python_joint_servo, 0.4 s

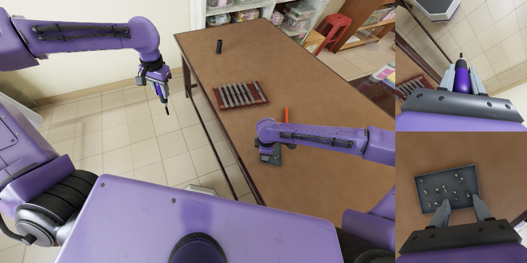R joints 104 50 49 120 -76 -95 15, 395 -271 19, -2 -35 -94, -100 7 -1, 54. L joints 142 45 42 107 -32 -89 56, 479 229 241, 0 1 -100, 24 97 1, 31. Torso joints 707. Base. Camera 113 11 644, 47 9 -88, 19 -98 0
right.servo_j([1.807, 0.871, 0.848, 2.102, -1.335, -1.649, 0.256])
right.gripper.move(0.054)
left.servo_j([2.472, 0.777, 0.727, 1.871, -0.561, -1.561, 0.969])
left.gripper.move(0.031)
torso.move(0.707)
base.move(0.000, 0.000, 0.000)

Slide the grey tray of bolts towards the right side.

right.servo_j([1.794, 0.830, 0.860, 2.089, -1.319, -1.631, 0.260])
left.servo_j([2.471, 0.779, 0.726, 1.866, -0.560, -1.564, 0.965])
left.gripper.move(0.021)
